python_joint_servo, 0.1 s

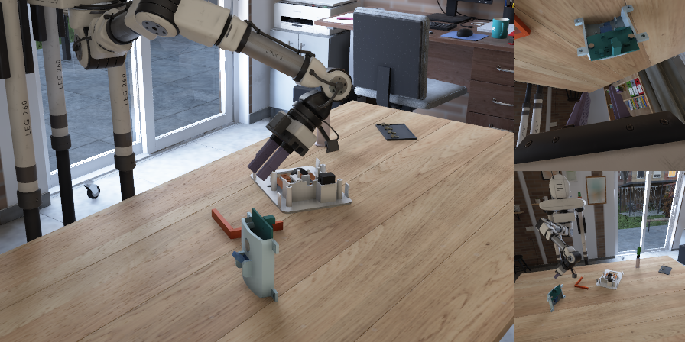R joints 24 115 -125 82 109 -106 -16, 743 -49 231, -35 -62 -70, 87 -50 1, 35. Torso joints 685. Base. Camera 1574 -1134 779, -57 73 -37, 79 61 0
arm.servo_j([0.416, 2.002, -2.183, 1.438, 1.911, -1.852, -0.287])
arm.gripper.move(0.035)
torso.move(0.685)
base.move(0.000, 0.000, 0.000)

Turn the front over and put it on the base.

arm.servo_j([0.582, 2.016, -2.047, 1.531, 1.893, -1.746, -0.285])
arm.gripper.move(0.062)
